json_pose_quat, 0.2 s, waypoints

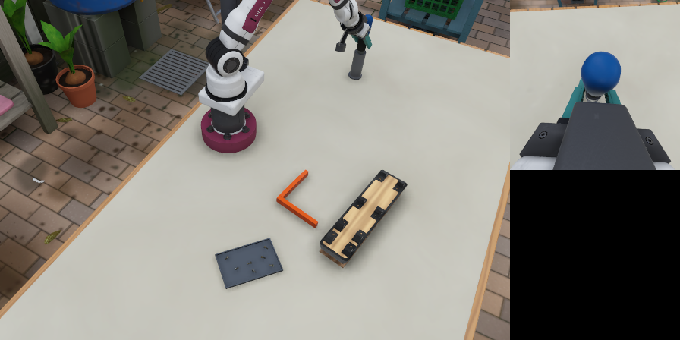R 241 468 895, 14 62 -77, 98 -22 0, 33. Camera 539 -804 1764, -31 55 -78, 87 49 1
{"arm": {"position": [0.241, 0.468, 0.895], "rotation": [0.212, -0.733, -0.589, -0.266], "gripper": 0.033}}

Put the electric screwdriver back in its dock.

{"arm": {"position": [0.240, 0.469, 0.895], "rotation": [0.214, -0.734, -0.589, -0.264], "gripper": 0.054}}
